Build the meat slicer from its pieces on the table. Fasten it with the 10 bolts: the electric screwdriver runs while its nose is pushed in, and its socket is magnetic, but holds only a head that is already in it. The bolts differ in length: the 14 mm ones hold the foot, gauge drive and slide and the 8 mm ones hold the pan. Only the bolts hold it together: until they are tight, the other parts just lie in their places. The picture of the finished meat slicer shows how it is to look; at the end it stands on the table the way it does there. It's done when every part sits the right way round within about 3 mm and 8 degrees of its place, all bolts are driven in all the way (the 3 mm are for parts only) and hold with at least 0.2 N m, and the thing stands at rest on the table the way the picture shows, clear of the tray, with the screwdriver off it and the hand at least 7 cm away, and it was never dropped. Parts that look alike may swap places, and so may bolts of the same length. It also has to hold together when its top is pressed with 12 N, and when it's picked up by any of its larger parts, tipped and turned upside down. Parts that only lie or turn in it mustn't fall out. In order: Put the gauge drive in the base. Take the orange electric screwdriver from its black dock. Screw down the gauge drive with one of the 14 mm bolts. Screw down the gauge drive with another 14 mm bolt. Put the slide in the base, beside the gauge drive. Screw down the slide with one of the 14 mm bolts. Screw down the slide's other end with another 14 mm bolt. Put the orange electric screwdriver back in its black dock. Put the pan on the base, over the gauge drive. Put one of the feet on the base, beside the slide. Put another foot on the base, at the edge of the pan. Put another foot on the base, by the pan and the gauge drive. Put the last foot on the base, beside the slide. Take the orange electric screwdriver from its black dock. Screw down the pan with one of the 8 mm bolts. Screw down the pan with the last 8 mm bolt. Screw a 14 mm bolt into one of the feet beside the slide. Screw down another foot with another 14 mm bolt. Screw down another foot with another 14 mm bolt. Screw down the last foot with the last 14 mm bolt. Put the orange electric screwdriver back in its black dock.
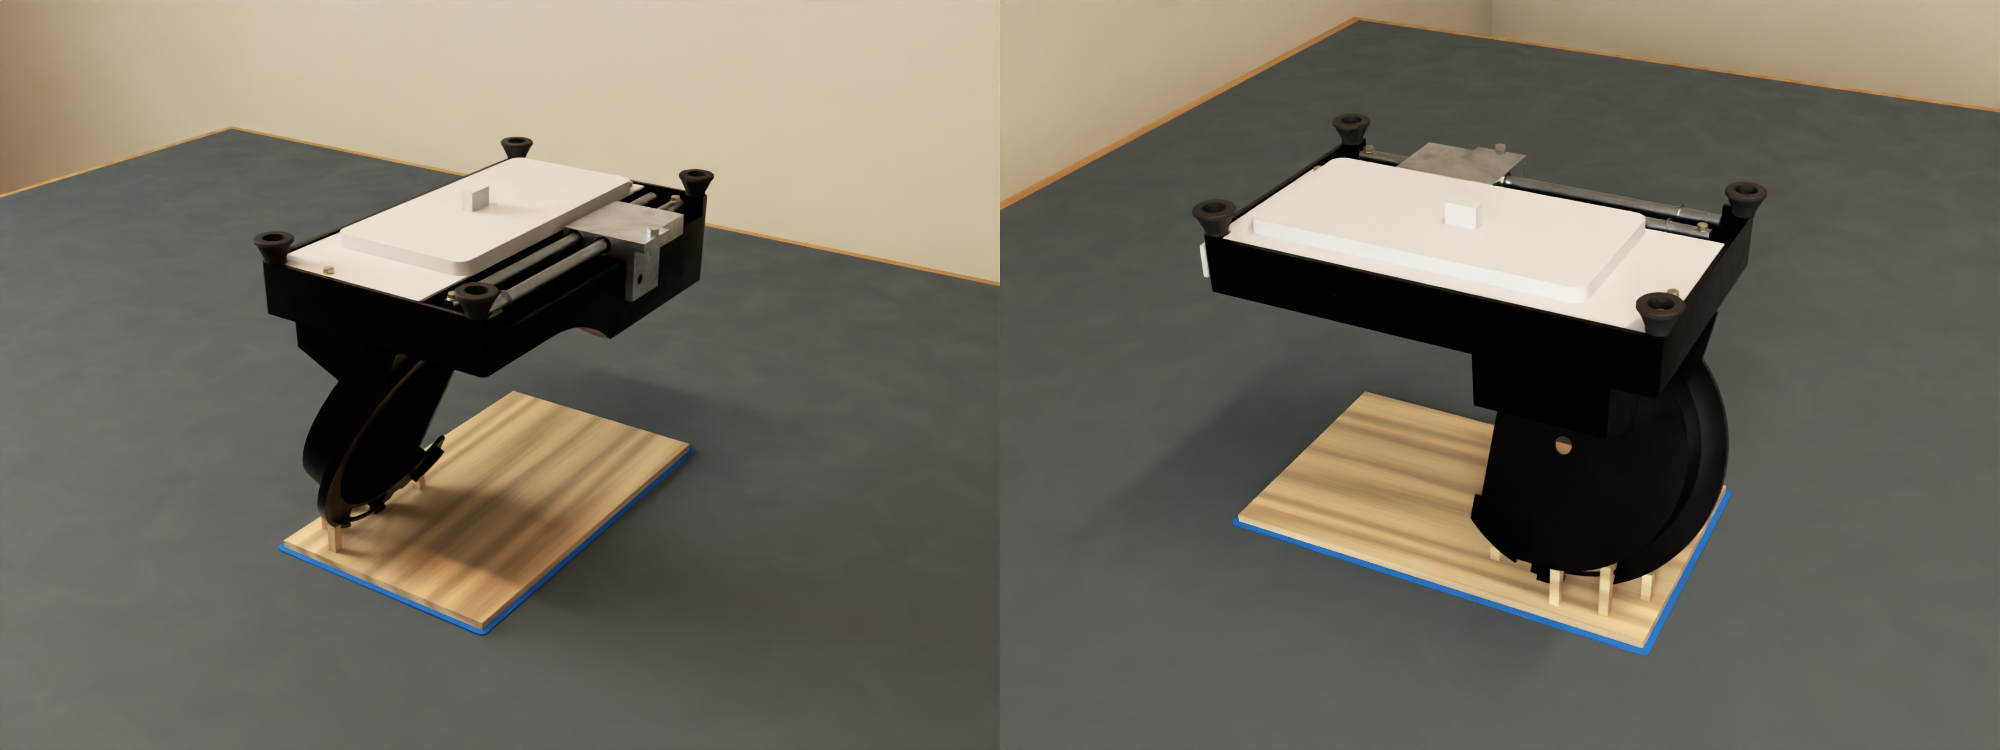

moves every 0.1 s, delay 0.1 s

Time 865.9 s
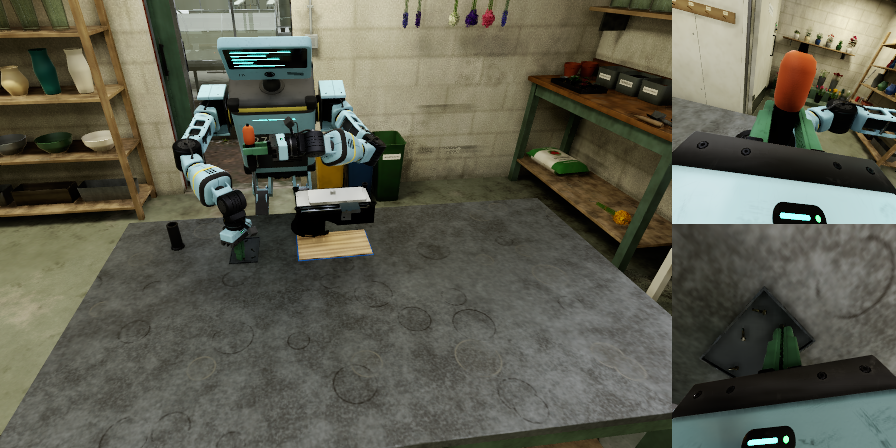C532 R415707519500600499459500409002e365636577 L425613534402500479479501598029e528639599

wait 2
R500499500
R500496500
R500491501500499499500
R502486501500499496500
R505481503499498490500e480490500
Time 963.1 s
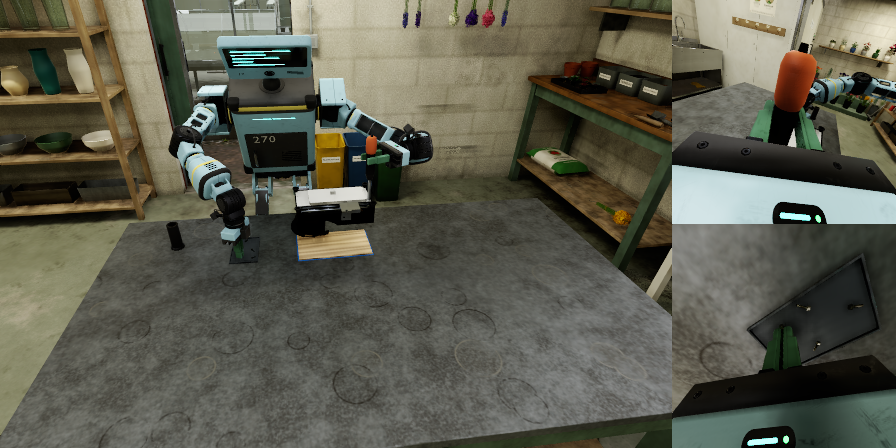C532 R413707522500600500525500597002e365624576 L519622536411500454454500589029e563648634

hold
hold
L499506499
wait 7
Le492513495
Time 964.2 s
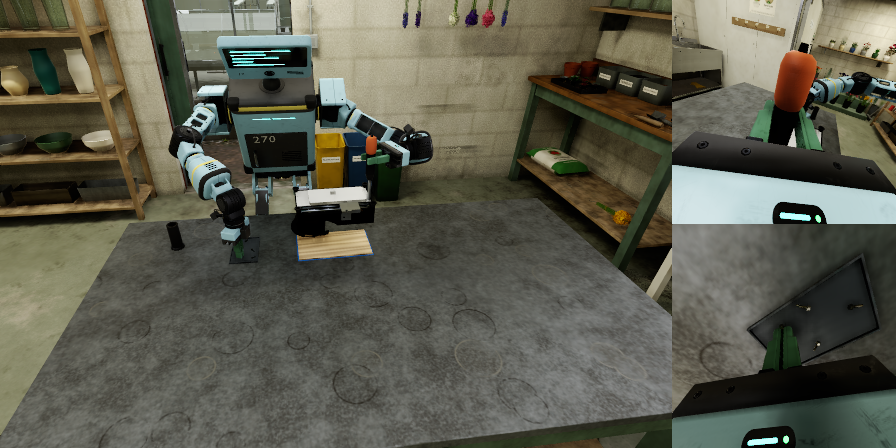C532 R413707522500600500525500597002e365624576 L519622536411499455455500589029e563648633

hold
hold
hold
hold
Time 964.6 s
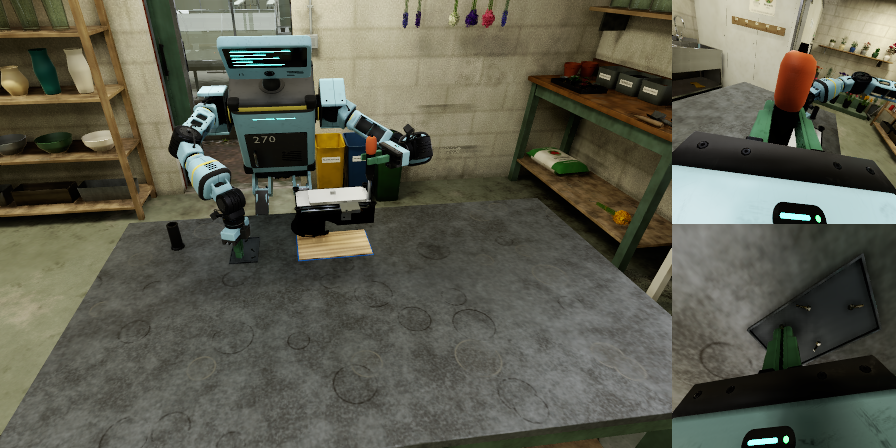C532 R413707522500600500525500597002e365624576 L519622536411500455455500589029e561650632

L499505499
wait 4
R500499500
R500497500 L499504499
R500493500500499499500 L499502499
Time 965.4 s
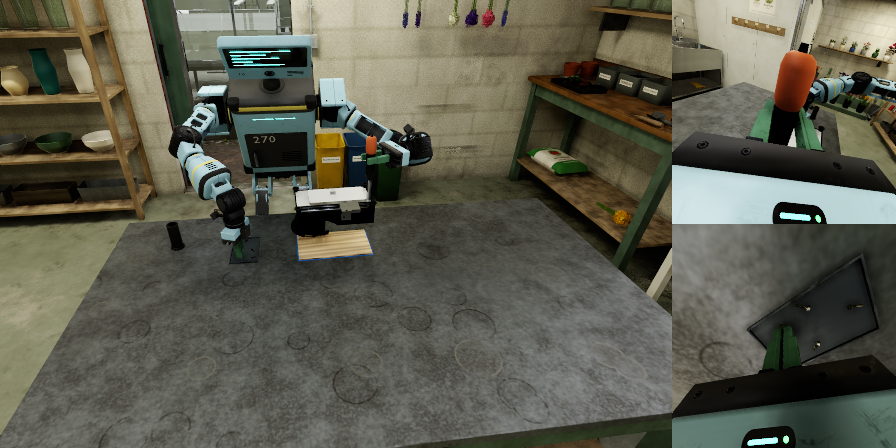C532 R413706522500600500525500597002e365624576 L519622536411500455455500589029e561650632

R501488501500496498500 L499500499
R502486501499490497500 L500498500
R504487502498483494500 L500496500
R505487503498477491500 L499491501499500501500
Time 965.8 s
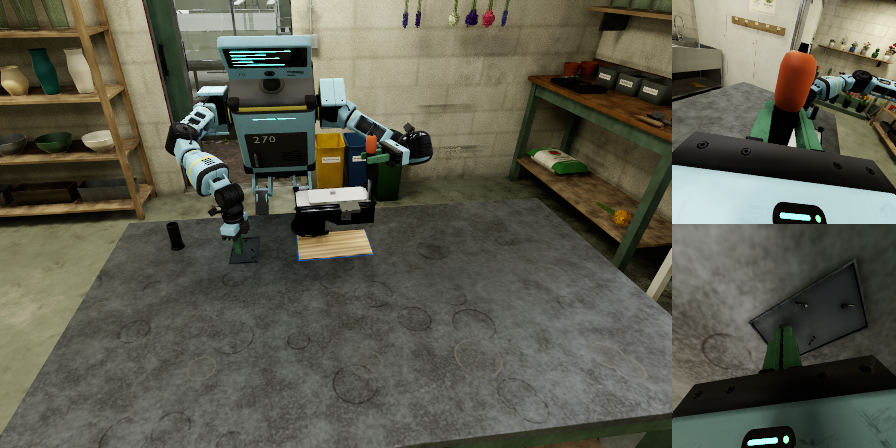C532 R414701523504600499514501599002e360620576 L519621536411500455455500589029e561650632

R506487504497472489500 L498485501
R506488505495469488500 L492482501
R506489505493469488500 L484486500500501500500
R507489505492470488500 L473489500500502500500
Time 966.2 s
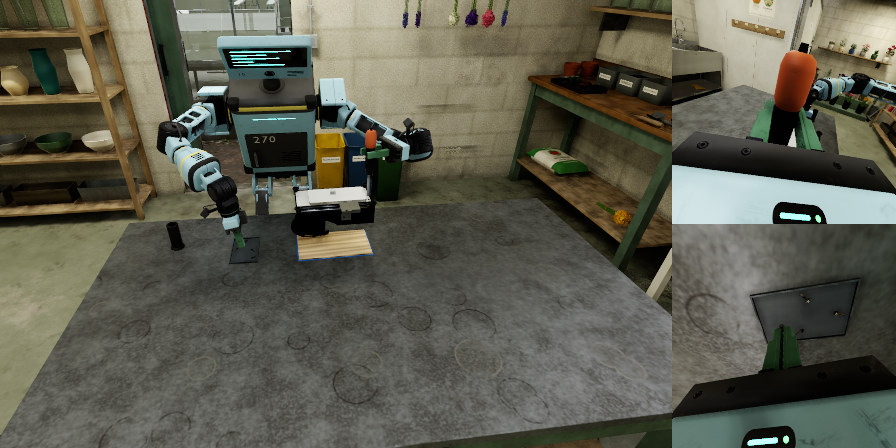C532 R416696524521598497472509595002e350621578 L517616536411499455455501589029e561648630

R507488505490470488500 L462493500500503500500
R506488505489470488500 L455497500500504500500
R506487504487470488500 L451499499500504500500
R506488505486471489500 L450500499500504500500
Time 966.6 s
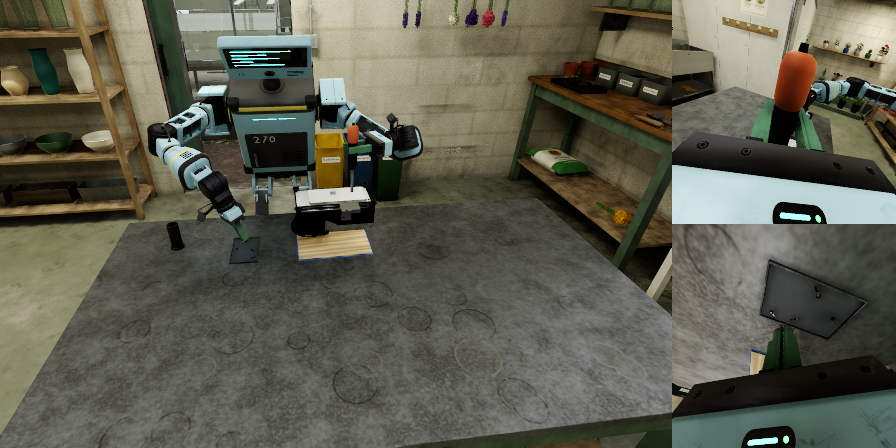C532 R419691526537593496439527575002e344623579 L502613536409499459459501591029e558649627

R506488505485472489500 L450499499500504500500
R506487504484473489500 L452499499500504500500
R506486504482473488500 L450499500500504500500
R506487504481474488500 L450499499500504500500
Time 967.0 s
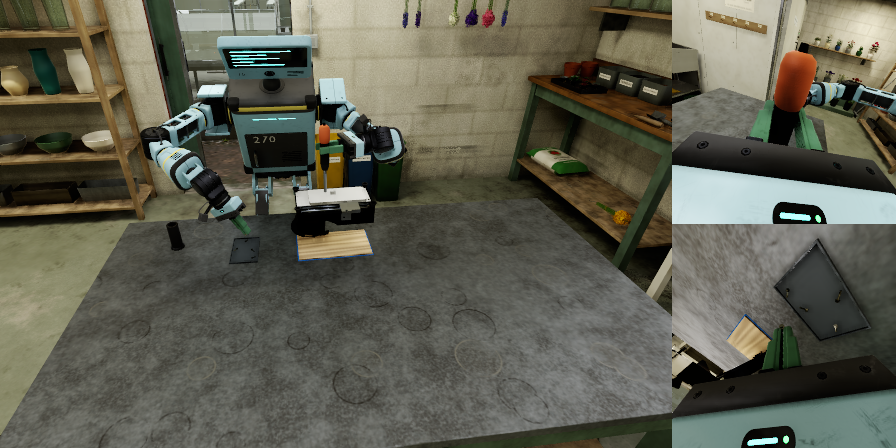C532 R422685528554584496422552534002e337627582 L480613536406499465465501594029e551650620

R506487503480475488500 L450499499500504500500
R506487504478476489500 L449500499500504500500
R505487505477478489500e489511507 L450499499500504500500e478496480
R506486505476478489500 L450499498500504500500
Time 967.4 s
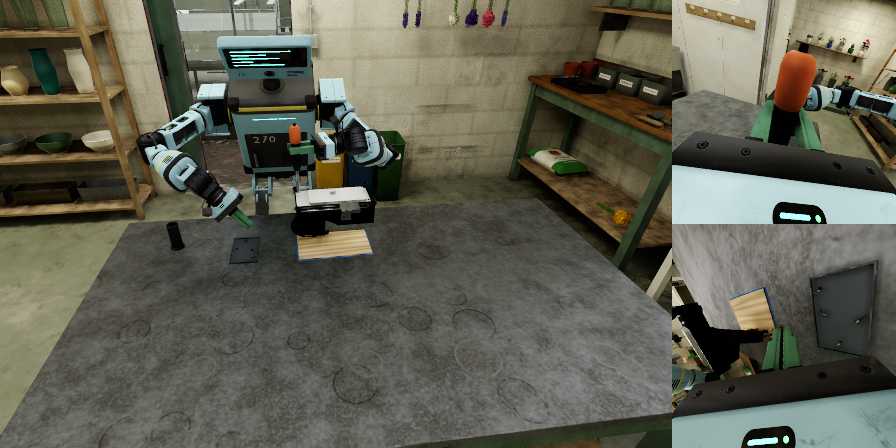C532 R424679529569572495428568486002e331633586 L457613535404500471471501596029e542651611

R505486504475479489500 L451498497500504500500
R505486505474480489500 L453499498500504501500
R504486505474482489500 L459500499500503500500
R505486505473483489500 L469500500500502500500
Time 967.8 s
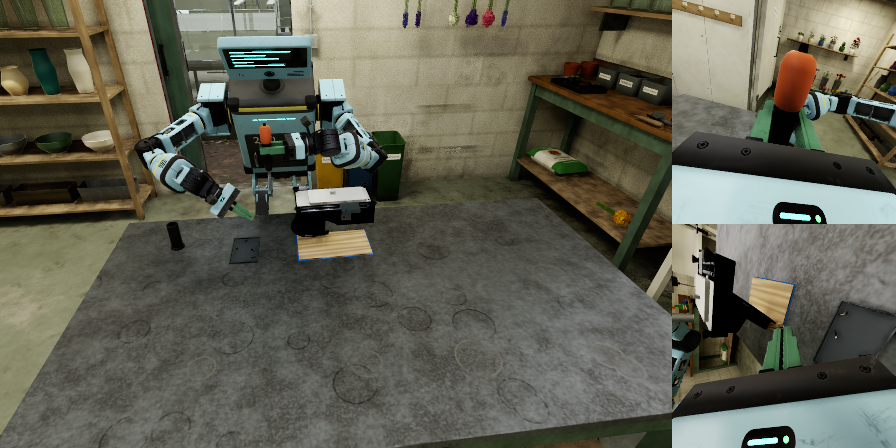C532 R427673532581558494451563440002e327639589 L435613535403499477477500597029e529649602

R506486505472484489500 L480499500
R505486505471486489500 L489500500
R505486505471487489500 L496499500500501500500
R504486505473489490500
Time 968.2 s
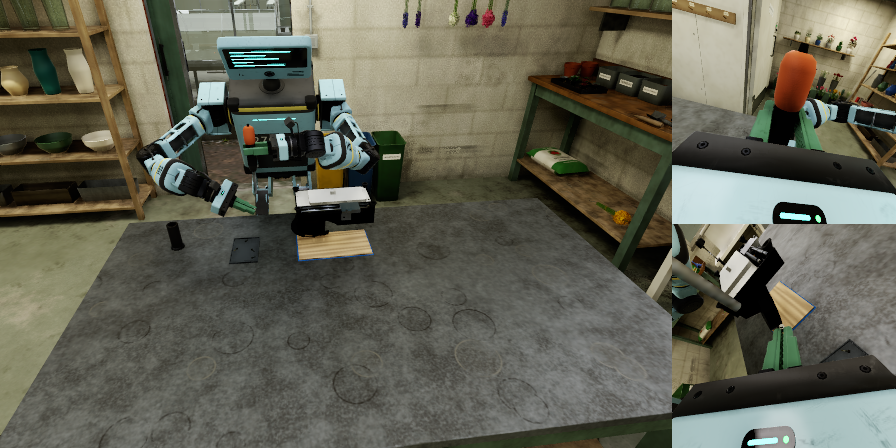C532 R429667534591542494478536409002e326648593 L425613534402499479479500598029e523648599

R504486504477492491500
R503486503484494494500
R502487502491496497500
R501489501496499498500
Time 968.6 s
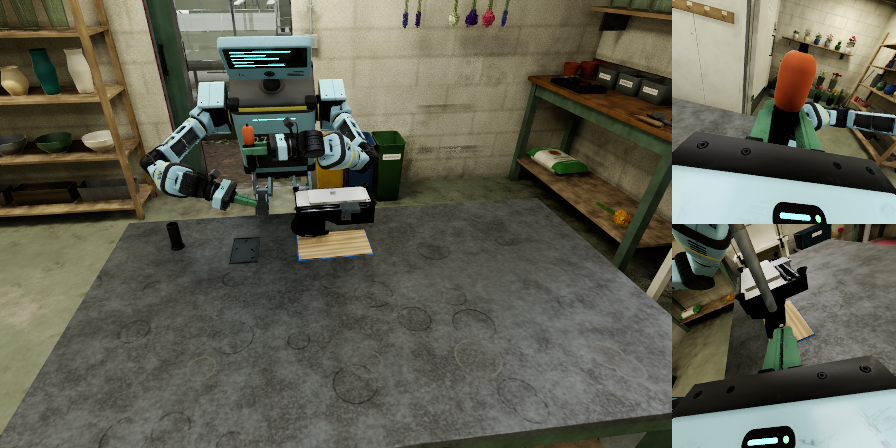C532 R431660535596528494493504400002e326654595 L425613534402499480480500598029e522648599

R500493500499500499500
R500496499
hold
hold
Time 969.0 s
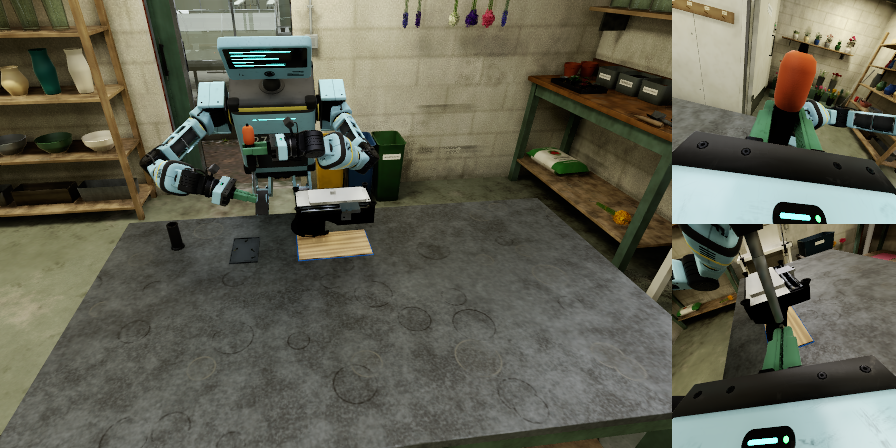C532 R431657535596526495494501400002e326653595 L425613535402499480480500598029e522648599

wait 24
R500499501
R499497501499500500500
R498496500
R499495500
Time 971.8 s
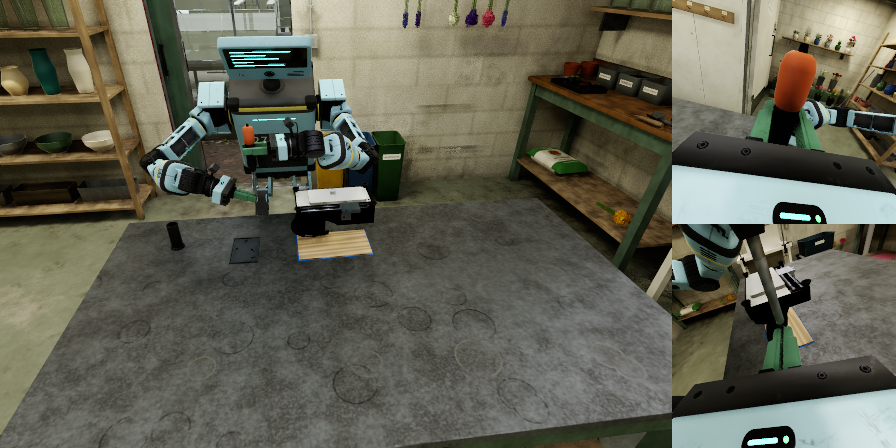C532 R431656536596526495494500400002e326653595 L425613534402499480480500598029e522648599

R500496500
R500497500
R500498501
hold
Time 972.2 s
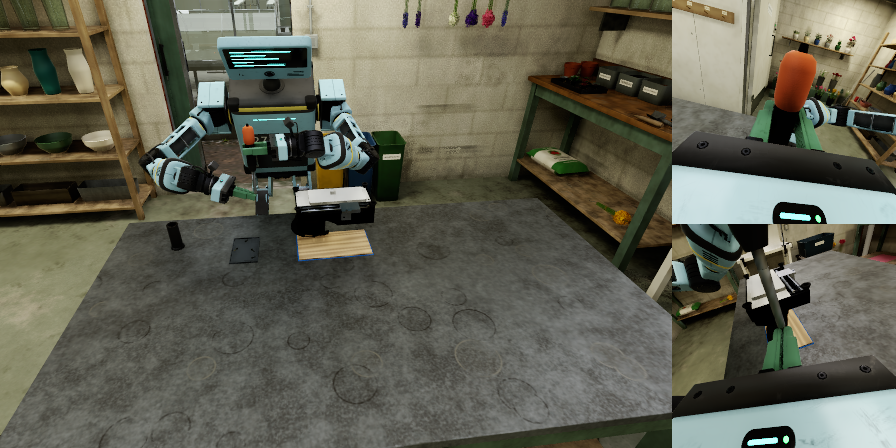C532 R430655536596526494494500400002e326652595 L425613534402499480480500598029e522648599

hold
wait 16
R500499500
R500497500
R499495500
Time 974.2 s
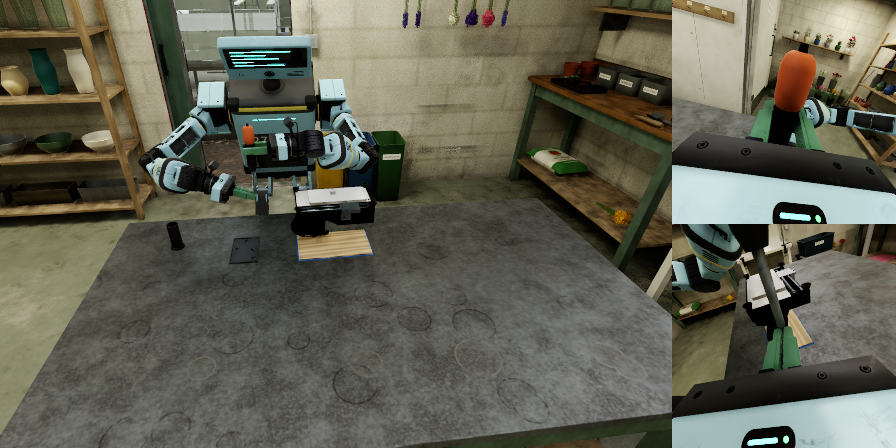C532 R430655536596527494494500400002e326652595 L425613534402499480480500598029e523648599

R499494500
R500495500
hold
hold
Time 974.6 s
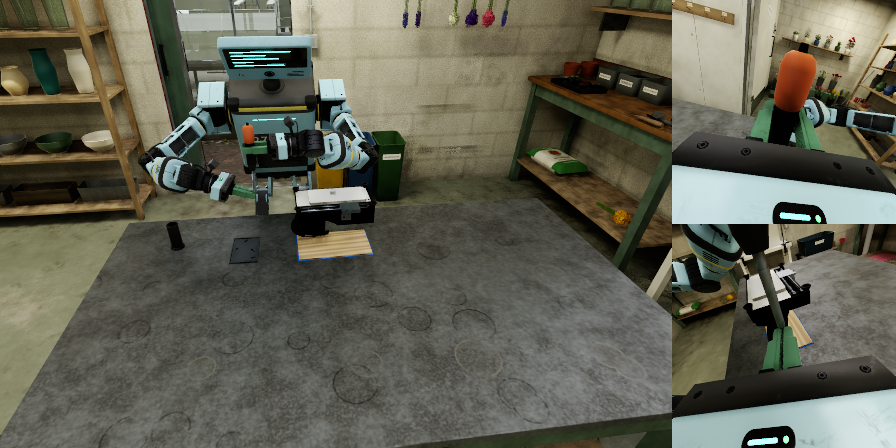C532 R430654536596527494494500400002e326651594 L425612535402499480480500598029e522648599

R500497500
hold
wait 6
R500500501
R500502501500500499514
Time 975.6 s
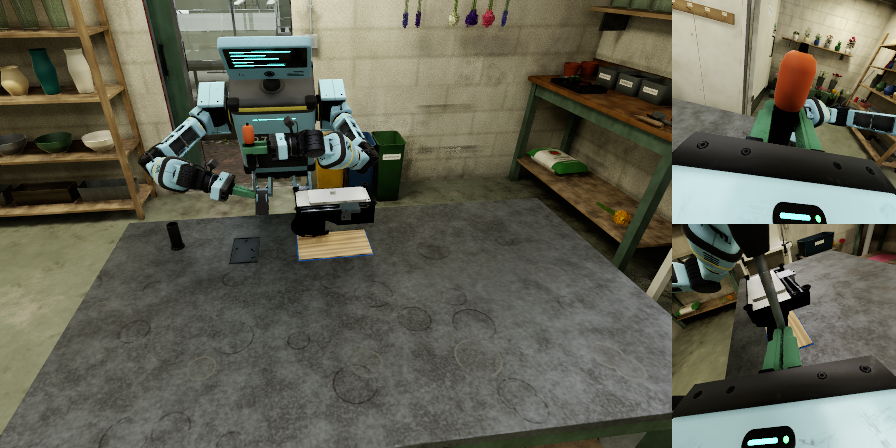C532 R430653536596527494494500400002e326651594 L425612535402499480480500598029e522648599

R500502500500500499510
R500502500
R500504501
R499505501e499498500
